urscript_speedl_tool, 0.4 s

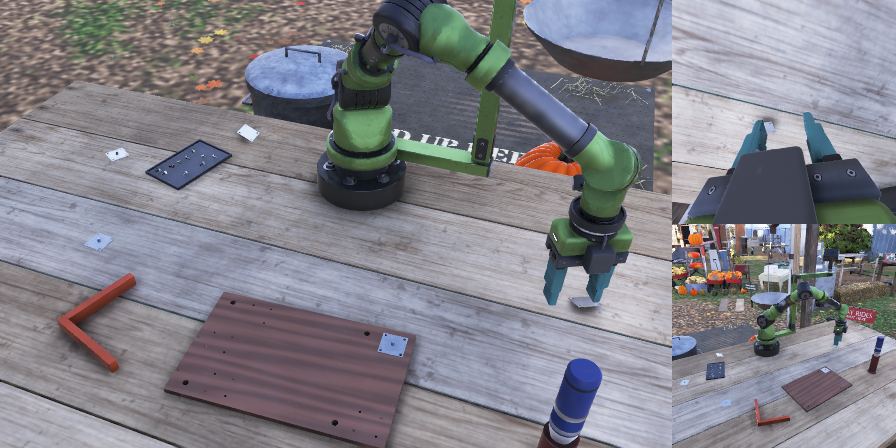R 334 676 662, 0 100 0, -100 0 -9, 54. Camera 1502, -1 64 77, 100 1 0

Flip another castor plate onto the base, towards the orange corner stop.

speedl(in_tool([-0.010, -0.101, 0.041, -0.01, 0.00, 0.02]), a=5)
rq_move(109)
